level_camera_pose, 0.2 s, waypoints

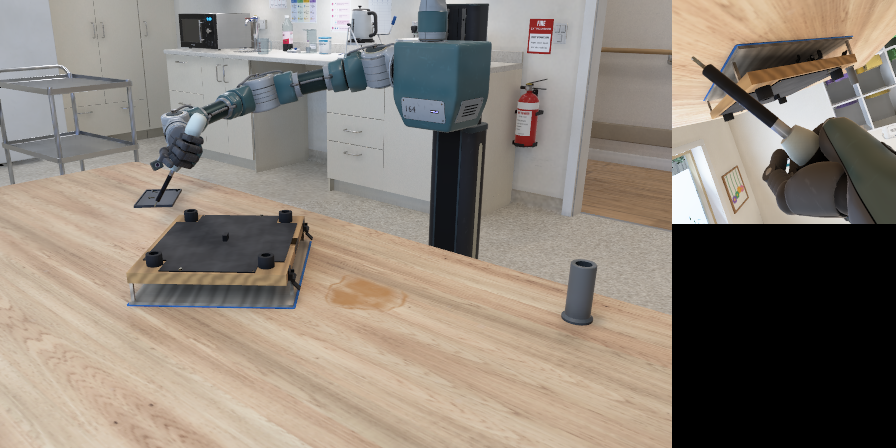R -369 292 1339, -25 -27 -93, 78 51 -36, 0, tips 35 64 103, 20 38 67, 6 37 67, -10 33 63, -22 32 60. Base. Camera 472, 0 32 95, 100 1 0
R408573585475473407578551464000t500500500i500500500m500500500r500500500l500500500 B500500500

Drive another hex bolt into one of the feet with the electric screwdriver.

R410568574468484407584541464000t499501500i500508490m500508494r500509492l501509490
